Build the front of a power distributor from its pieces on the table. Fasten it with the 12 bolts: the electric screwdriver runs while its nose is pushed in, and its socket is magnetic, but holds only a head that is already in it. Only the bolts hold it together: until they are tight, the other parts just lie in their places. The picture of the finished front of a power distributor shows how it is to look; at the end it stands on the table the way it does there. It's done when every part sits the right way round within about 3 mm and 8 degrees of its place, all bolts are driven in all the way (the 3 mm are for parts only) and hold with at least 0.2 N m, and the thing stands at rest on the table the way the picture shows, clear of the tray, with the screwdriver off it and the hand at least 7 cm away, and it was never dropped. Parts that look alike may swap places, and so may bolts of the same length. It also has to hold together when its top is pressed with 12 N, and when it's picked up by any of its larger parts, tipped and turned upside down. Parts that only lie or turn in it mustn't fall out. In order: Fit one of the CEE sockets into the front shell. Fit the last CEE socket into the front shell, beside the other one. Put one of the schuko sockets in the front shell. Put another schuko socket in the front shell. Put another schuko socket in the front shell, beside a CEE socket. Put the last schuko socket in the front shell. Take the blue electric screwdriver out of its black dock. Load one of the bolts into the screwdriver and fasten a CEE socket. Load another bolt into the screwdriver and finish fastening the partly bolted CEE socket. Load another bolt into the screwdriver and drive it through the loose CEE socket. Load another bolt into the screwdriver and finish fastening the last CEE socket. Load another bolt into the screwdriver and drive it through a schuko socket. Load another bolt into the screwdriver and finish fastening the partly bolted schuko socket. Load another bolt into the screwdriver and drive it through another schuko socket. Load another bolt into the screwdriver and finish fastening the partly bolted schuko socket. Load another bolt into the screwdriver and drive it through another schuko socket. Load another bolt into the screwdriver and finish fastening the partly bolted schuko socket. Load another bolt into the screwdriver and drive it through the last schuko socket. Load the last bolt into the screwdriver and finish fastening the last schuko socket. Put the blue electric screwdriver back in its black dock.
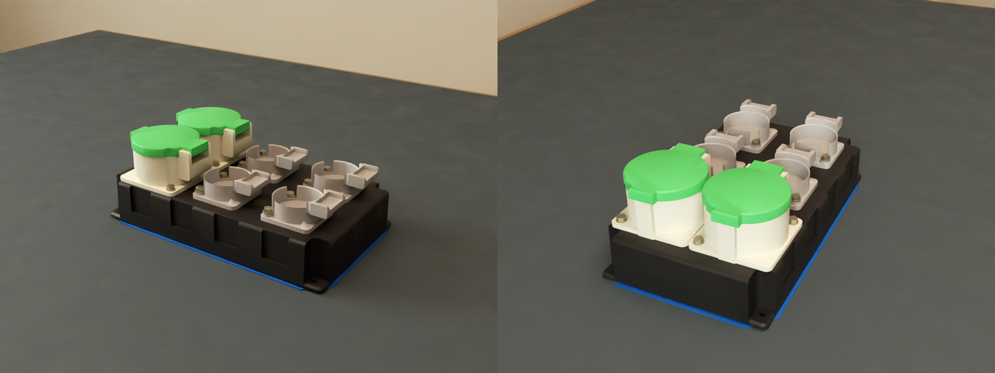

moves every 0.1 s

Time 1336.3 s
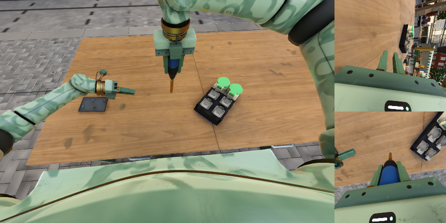C563 R506573324499600502600501510036e575525309 L455615331587547518550417476016e381571257

R528503494 L482504504471477504500
R528503494 L481503504472475503500
R528502494e527506492 L481504504473474503500
R527500495 L481504502474473503500
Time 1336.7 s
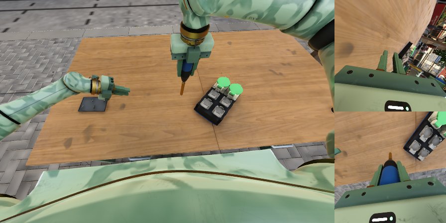C563 R517574321499600502600501510036e586526306 L448616332576559527552420529016e377564256

R527500495 L481504502475472504497
R528500494 L481503501475472504507
R529501493 L482504501475473504497
R530501492 L481505501474473503500
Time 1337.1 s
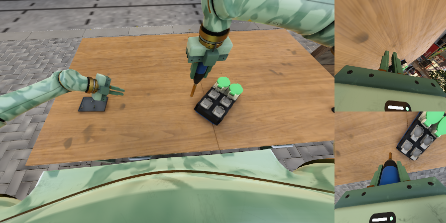C563 R528575319499600502600501510036e597528301 L441617333562572531538438568010e374558256

R529502492 L481505500474472503500
R528502492 L480504499474472504500
R527501493 L481503499475472504500
R527501495 L483503500475472504500
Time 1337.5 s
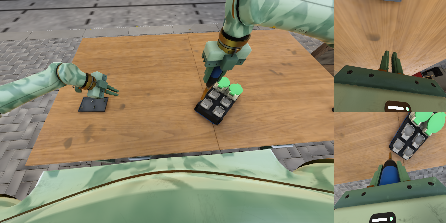C563 R541576316499600502600501510036e608529294 L433619333546586523501474597009e374554259

R528502495 L483503501476471504500
R528503495e522508479 L482503502478471504500
R528501494 L481503501480469505500
R528499494 L481502500482468505500
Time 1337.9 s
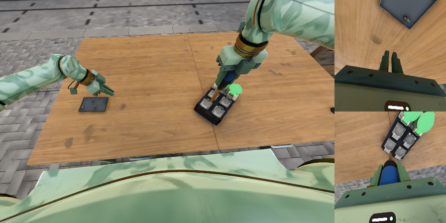C563 R553578315499600502600501510036e617532286 L425621335533594512459503591009e377552264

R528498494 L482503499485467506500
R527499494 L482502501487466507500
R526501494 L481503501489465508500
R525504494 L481503500491465508500
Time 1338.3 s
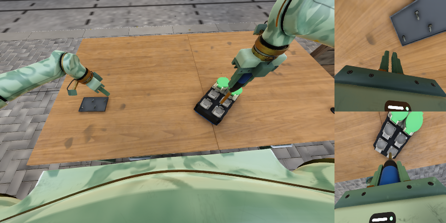C563 R564579312499600502600501510036e625532276 L417623336519598507420511559009e378551267

R522507495 L481503500492465509500
R519509495 L480503500492465510500
R514509496 L482505501493468509500e506514504
R508507497 L486508501495474507500e510534499
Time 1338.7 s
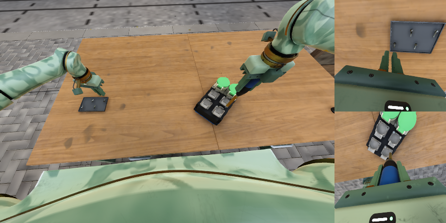C563 R571582310499600502600501510036e629533268 L409624336504600502401503514009e380552268

R504506498 L489512500496480505500e513539496
R502504499 L493512499497488503500
R501503499 L497509499499495502500e507513500
L499504499
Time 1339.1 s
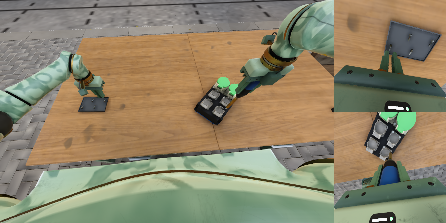C563 R572584310499600502600501510036e630534267 L406628337500600499400500498009e384563267

hold
hold
hold
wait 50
R500501500
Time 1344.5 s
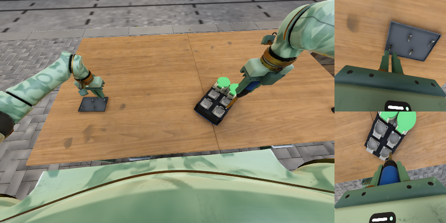C563 R572584310499600502600501510036e630534267 L406628336499600500400499499009e384563267

R500504500
R501507500
R501509499
R500509499
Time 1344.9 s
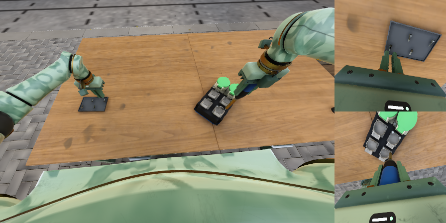C563 R572588311499600502600501510036e630535266 L406628336499600500400499499009e384563267

R499507499
R499505499
R500504500
R501503500
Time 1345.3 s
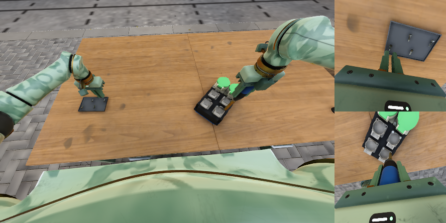C563 R572591310499600502600501510036e630536266 L406628336499600500400499499009e384563267

R501503500
R500502500 L500500500
hold
hold
hold
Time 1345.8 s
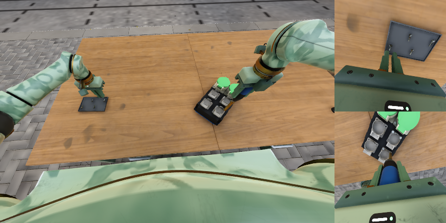C563 R572592311499600501600501510036e630537266 L406628337499600500400499499009e384563267

hold
hold
hold
hold
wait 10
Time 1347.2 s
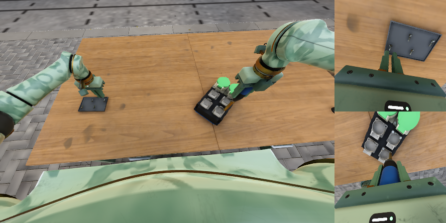C563 R572592311499600501600501510036e630537266 L406628337499600500400499499009e384563267

hold
hold
hold
hold
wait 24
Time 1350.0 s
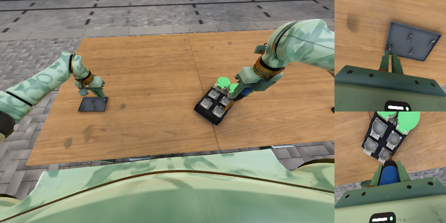C563 R572592311499600501600501510036e630537266 L406628337499600500400499499009e384563267

hold
hold
hold
hold
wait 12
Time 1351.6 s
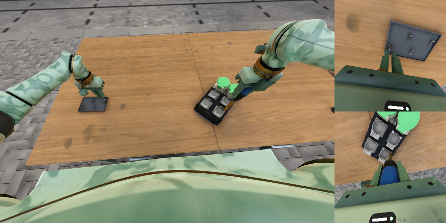C563 R572592311499600501600501510036e630537266 L406628337499600500400499499009e384563267

hold
hold
hold
hold
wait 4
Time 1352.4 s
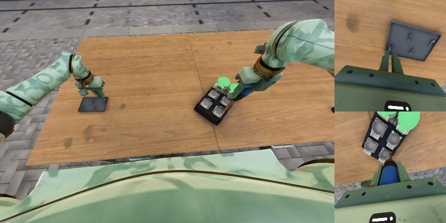C563 R572592311499600501600501510036e630537266 L406628337499600500400499499009e384563267

hold
hold
hold
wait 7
R500500499
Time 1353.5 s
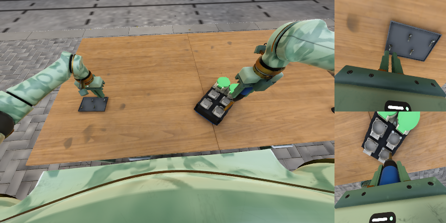C563 R572592311499600501600501510036e630537266 L406628337499600500400499499009e384563267

R501503499
R501505499
R500505499501500500500
R500505500
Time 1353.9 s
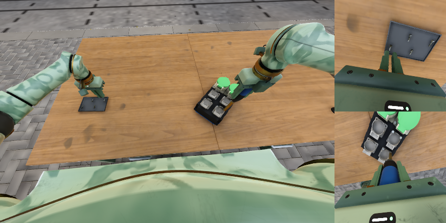C563 R572593311499600502600501510036e630537266 L406628337500600500400500499009e384564267

hold
hold
hold
hold
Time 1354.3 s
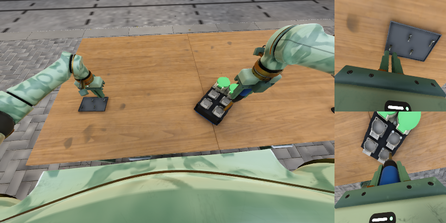C563 R572594311499600502600501510036e630537266 L407628337500600500400500499009e384564267

R500504500
hold
hold
R501504500
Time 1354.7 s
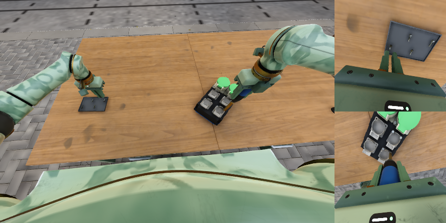C563 R572594311499600502600501510036e630537266 L407628337500600500400500499009e384564267

hold
hold
hold
R500504500
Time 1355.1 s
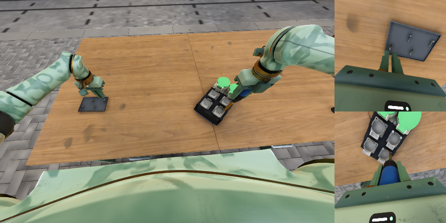C563 R572594311499600502600501510036e630538266 L407628337500600500400500499009e384564267

hold
hold
R501504500
hold
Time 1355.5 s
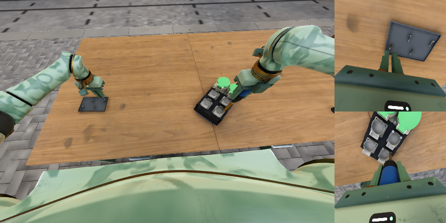C563 R572595310499600502600501510036e630538266 L407628337500600500400500499009e384564267

R501504500
R500504500
hold
R500504500
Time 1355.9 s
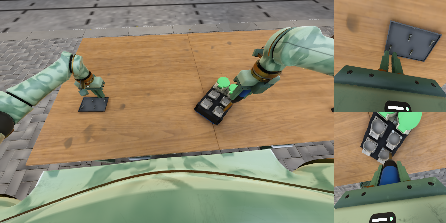C563 R572595311499600502600501510036e630538266 L406628337500600500400500499009e384564267

hold
R501504500
R501504500
L501501500
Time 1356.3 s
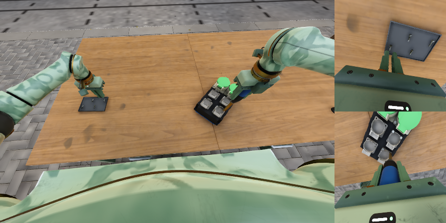C563 R573595311499600502600501510036e630538266 L407628337500600500400500499009e384564267

R500504500 L501504500
R500504500 L500509500
L500514499
R501504500 L500514499
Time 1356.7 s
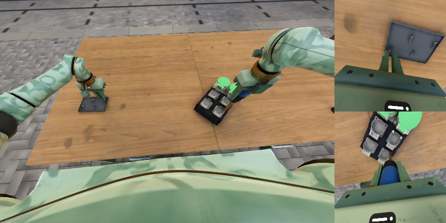C563 R572595311499600502600501510036e630538266 L407631337500600499400500499009e385565267

L500510499
L499505500
hold
R500505500 L499500501
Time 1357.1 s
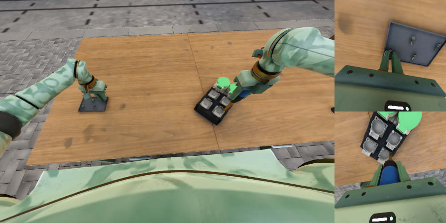C563 R572595311499600502600501510036e630538266 L406635336500600499400500498009e386567267

L499500501
L500502500
R501504500 L501504500
L501505500
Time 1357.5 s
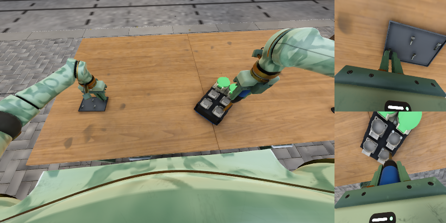C563 R572595311499600502600501510036e630538266 L406635337500600500400500499009e386567267

L500505500499500500491
R500505501500500500500
L500499500500500500500
hold
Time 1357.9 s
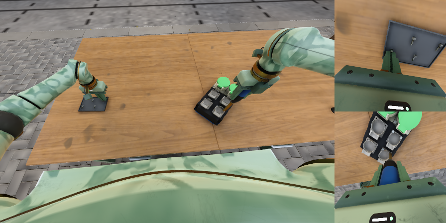C563 R573595311499600502600501510036e630538266 L406637337500600499400500499003e387567268

R500504500
hold
hold
hold
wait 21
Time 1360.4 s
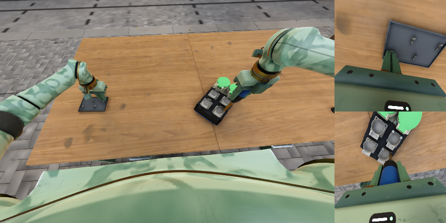C563 R572595311499600502600501510036e630538266 L406636336500600499400500499003e387567267

R500503500 L501497500
R500501500 L501491501500501500500
R500497500 L503483502501505499500
R500492500 L507476502503511497500
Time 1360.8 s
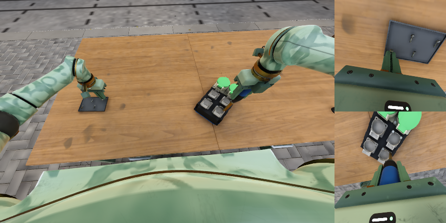C563 R572594310499600502600501510036e630538266 L407631337501600500400501504003e385565267

R499486500 L512477500504519494500
R497477500 L517483498505527492500
R492474500 L519491498507532491500
R487476502 L520495499508534491500
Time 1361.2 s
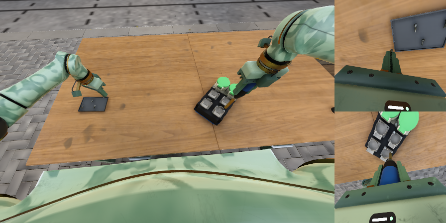C563 R571587311498600503600501510036e630535267 L413625336511599505408508537003e382563265

R482480504 L520497499508534491500
R478484505 L521497498509535491500
R474488505 L522496497511534492500
R471491505 L522496498513533493500
